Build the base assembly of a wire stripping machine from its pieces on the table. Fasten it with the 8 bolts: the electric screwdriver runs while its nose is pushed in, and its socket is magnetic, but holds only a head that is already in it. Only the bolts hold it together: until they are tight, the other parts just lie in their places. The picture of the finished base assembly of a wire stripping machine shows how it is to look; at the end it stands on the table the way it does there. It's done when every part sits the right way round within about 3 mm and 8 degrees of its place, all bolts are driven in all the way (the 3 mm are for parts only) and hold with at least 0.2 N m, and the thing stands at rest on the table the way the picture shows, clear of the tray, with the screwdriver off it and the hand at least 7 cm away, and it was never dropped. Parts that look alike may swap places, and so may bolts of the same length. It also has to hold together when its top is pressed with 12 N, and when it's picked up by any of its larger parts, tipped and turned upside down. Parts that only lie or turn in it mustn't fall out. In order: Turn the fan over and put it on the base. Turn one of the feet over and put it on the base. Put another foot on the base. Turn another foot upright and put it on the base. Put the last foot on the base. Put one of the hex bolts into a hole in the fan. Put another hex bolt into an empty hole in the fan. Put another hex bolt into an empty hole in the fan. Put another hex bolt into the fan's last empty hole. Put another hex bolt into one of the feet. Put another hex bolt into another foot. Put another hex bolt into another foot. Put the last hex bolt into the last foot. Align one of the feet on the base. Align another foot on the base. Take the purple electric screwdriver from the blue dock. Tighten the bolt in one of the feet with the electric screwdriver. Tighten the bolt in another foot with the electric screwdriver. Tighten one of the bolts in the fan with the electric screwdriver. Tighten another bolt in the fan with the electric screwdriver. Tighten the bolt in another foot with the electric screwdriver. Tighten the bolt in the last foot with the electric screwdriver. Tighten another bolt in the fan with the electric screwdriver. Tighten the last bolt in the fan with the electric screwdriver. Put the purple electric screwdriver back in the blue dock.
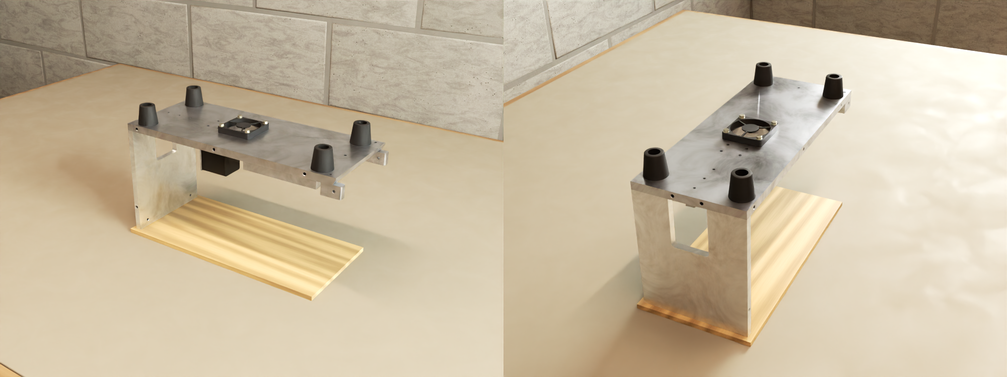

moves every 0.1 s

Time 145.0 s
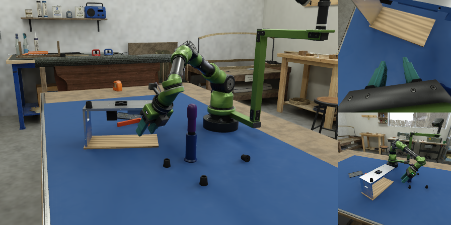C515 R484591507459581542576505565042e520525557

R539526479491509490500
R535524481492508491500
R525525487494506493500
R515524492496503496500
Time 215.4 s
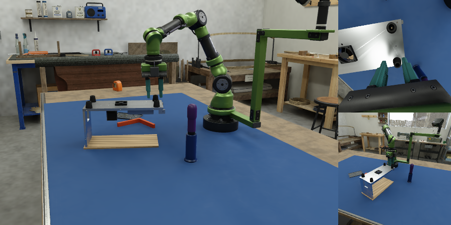C515 R488565549503600504599497512037e532492607

R481476535511505499500
R479487544512506499477e496502504
R480502548513506499500
R483515548513506499500
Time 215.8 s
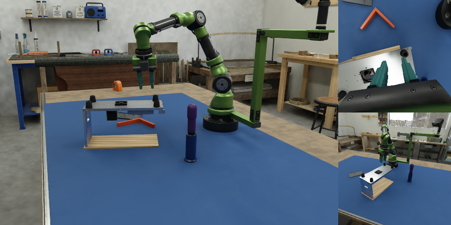C515 R480561565505598519600494503036e532493608

R486522546512506499500
R487524545512505499500
R487525544512505499500
R487526545511505499500
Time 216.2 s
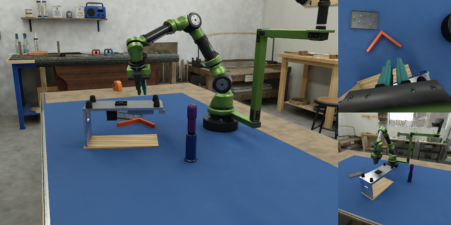C515 R473573588509592538599493493014e527495610

R487526546511505499500e483511509
R487525546511505499500
R488524544511505500500
R490523543511505500500
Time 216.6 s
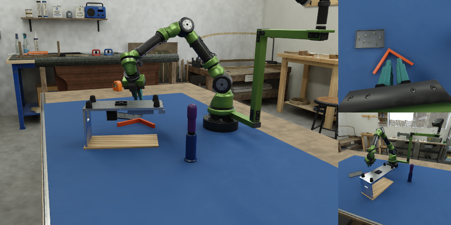C515 R467584608514584552598494483014e520500614

R492523543512505499500
R492523544512505499500e482516508
R492524546511505500500
R491524546511506500500
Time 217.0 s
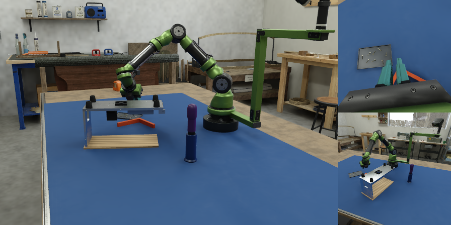C515 R463593626519575563597496476014e512507617

R489523542511505499500
R490522537509504499500
R494523527507503500500
R497523516505502500500e488518507
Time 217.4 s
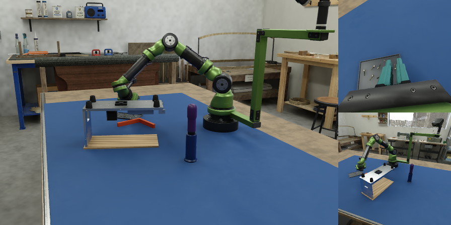C515 R459604642524566571595499468014e503517618

R499519506
R500513501
hold
R500501500
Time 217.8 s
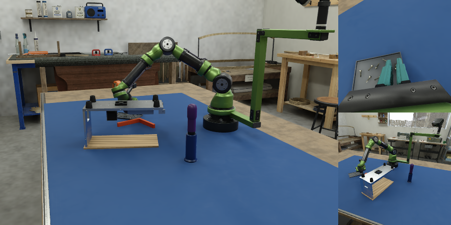C515 R459610643525564573595500468014e501522619

R500500500
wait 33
R500501500
R500504500
R500507501
R500506501
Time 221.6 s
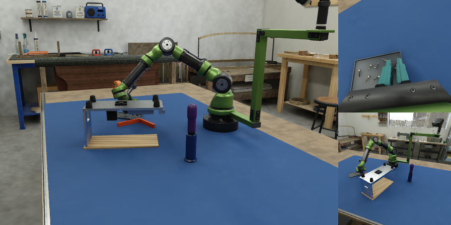C515 R459611643525564572595500468014e500523620

R500504501
R500503500
R500503500
hold
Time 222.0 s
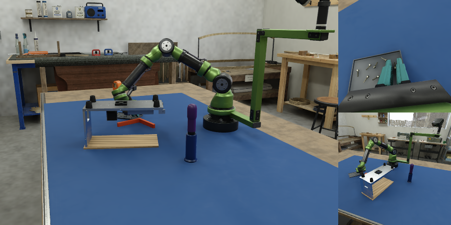C515 R459613644525564572595500468014e499524620

hold
R500500500500500500492
hold
hold
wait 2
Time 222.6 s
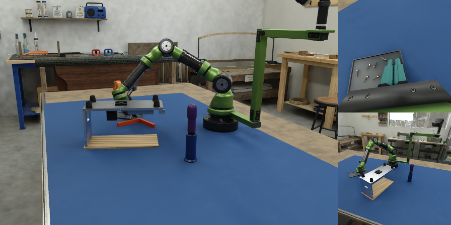C515 R459613644525564572595500468006e499524620

hold
R500499500
R500497500500500500497
R501494500
R501491500
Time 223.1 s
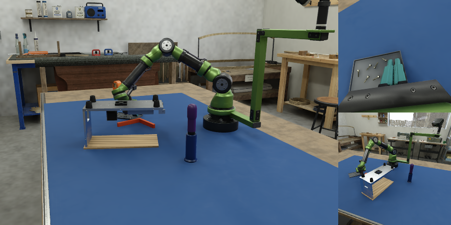C515 R459612644525564572595500468006e500523620

R500489500
R499493500500500500506
R500498500
hold
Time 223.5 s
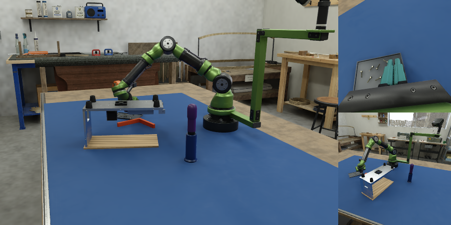C515 R459609644525564572595500468006e501521619

hold
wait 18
R499499499
R497497495498502502500
R494494488496503504500
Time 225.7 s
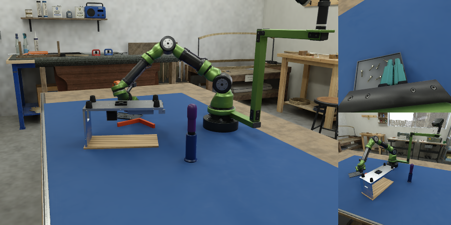C515 R459608643525565572595500467006e501521619

R489488480493505507500
R484484473491506509500
R481481469489507511500
R480479466489508512500e505493501
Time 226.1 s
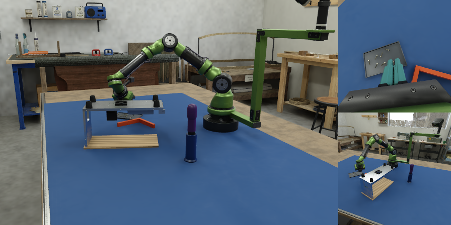C515 R452602631522577560590507458006e503517618

R482478464489508511500
R484480463488508511500
R487479462488508512500
R490478463488508512500
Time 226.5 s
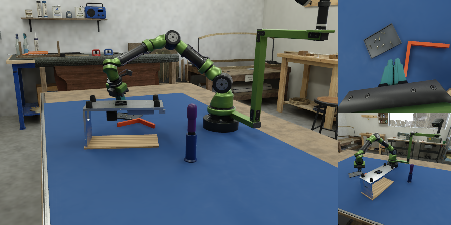C515 R446592615514590542582514445006e506514618

R492480462488507511500
R493482462488507511500
R495482461489508511500e509491502
R498481460489508511500
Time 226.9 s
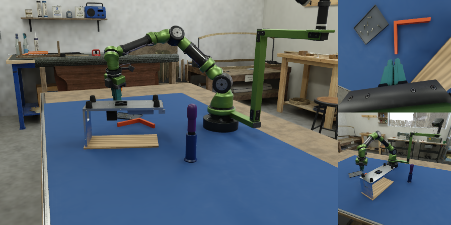C515 R443583597502597525573516433006e510509617

R502479460488508512500
R506478460488508512500
R510478461488508511500
R512479462488507511500
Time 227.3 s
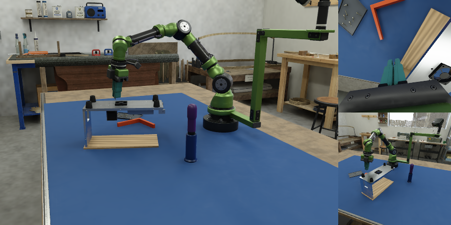C515 R446573580486599507561514422006e518502617

R512480464488507511500e522485502
R512481465488508511500
R514483466489508511500
R517487466489508511500
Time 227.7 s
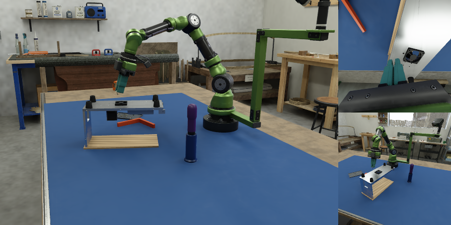C515 R451566566472596494551509414006e528495617

R518495469489508511500
R518504472489507510500
R516510477491505508500e517492493
R514513483493504506500
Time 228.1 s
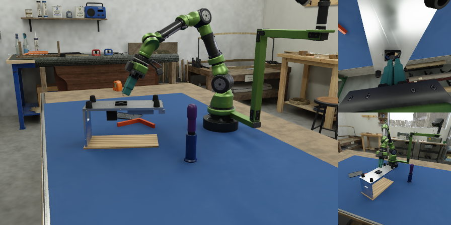C515 R460566552455587482539501408006e539490613

R509513490496503504500
R503511496
R500506500
R499502501
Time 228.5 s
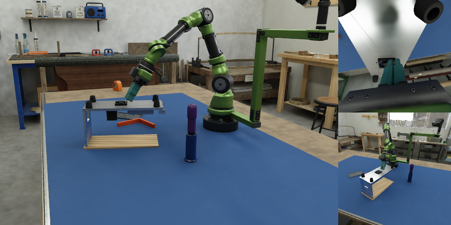C515 R462570549451585480537499407006e540489611

hold
hold
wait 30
R500501500501501499500
R501503500
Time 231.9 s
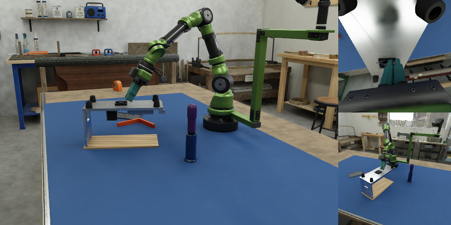C515 R462570549452585481536500407006e539489611

R501503500
R500503500
hold
R500500500
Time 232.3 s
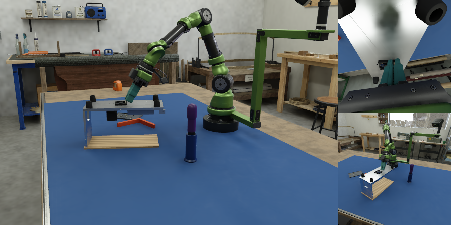C515 R462572549452586481536500407006e539490611

hold
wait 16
R500502501499499500500
R500504501498498500500
R500504501
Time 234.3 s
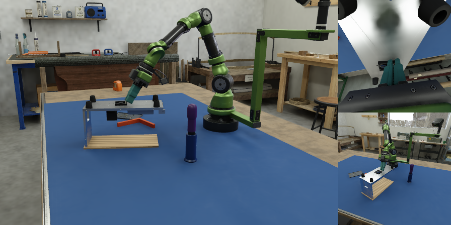C515 R462573550452585479537498407006e539490612

R500504500500500500514
R500503501500500500508
R500501500
hold
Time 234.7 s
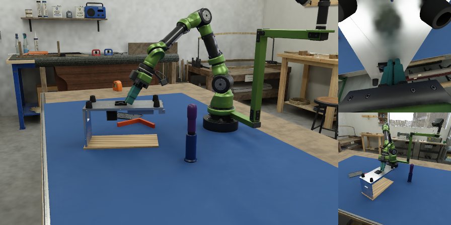C515 R462573550452585479537498407006e538490612

hold
hold
hold
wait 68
R500499501
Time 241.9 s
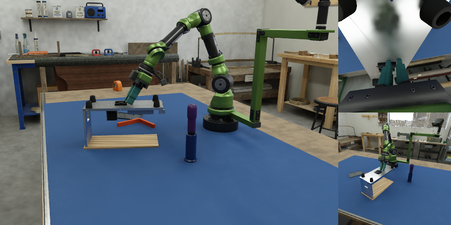C515 R462573550452585479537498407014e538490612

R500493502500501499500
R499487504499503497500
R494485509498507494500
R491485512497511491500
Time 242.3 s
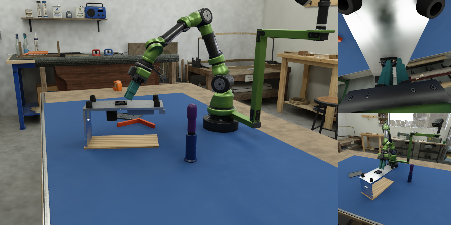C515 R461569552455587480532495405014e539490613

R490485514497513489500
R490486515497513489500
R489491516496513489500
R489495517496514488500
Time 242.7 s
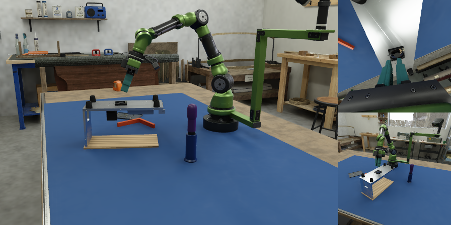C515 R456563558467593483511486402014e534492616

R489499517496514488500e481511509
R489502518495513489500
R489504520495513489500
R491506520495513489500
